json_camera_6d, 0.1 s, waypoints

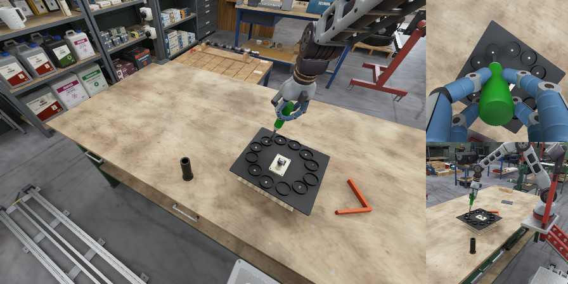R 249 -96 624, 0 53 85, 100 0 0, 11, tips 21 -14 144, 18 13 144, -18 4 141, -18 -5 142. Base. Head 30 48. Camera 684, 0 -67 -74
{"arm": {"position": [0.249, -0.096, 0.624], "rotation": [0.003, -0.848, 0.530, 1.000, 0.002, -0.003], "gripper": 0.011, "thumb": [0.021, -0.014, 0.144], "index": [0.018, 0.013, 0.144], "middle": [-0.018, 0.004, 0.141], "ring": [-0.018, -0.005, 0.142]}, "base": [0.000, 0.000, 0.000], "head": [0.518, 0.838]}

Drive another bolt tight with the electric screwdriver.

{"arm": {"position": [0.248, -0.097, 0.624], "rotation": [0.003, -0.848, 0.530, 1.000, 0.002, -0.002], "gripper": 0.000, "thumb": [0.019, 0.012, 0.129], "index": [0.018, -0.026, 0.118], "middle": [-0.018, -0.025, 0.120], "ring": [-0.018, 0.025, 0.119]}, "base": [0.000, 0.000, 0.000], "head": [0.512, 0.838]}
